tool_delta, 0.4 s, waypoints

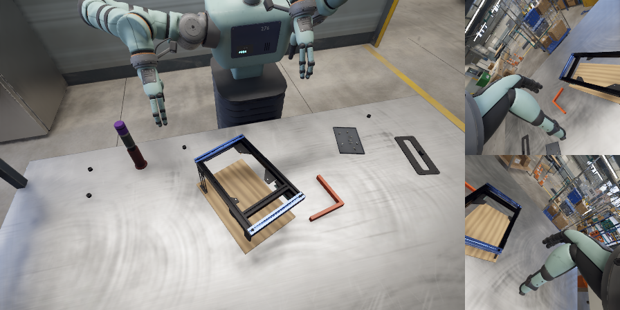R -208 421 513, 0 100 1, 20 0 -98, 81, tips 13 -10 103, 18 89 104, 3 89 105. L 165 350 602, 0 100 0, -20 0 98, 81, tips 13 10 103, 18 -89 104, 3 -90 105. Base. Camera 744, -3 77 64, 100 4 0

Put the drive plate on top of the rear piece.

R497499500500500500500 L503502499 B500519500
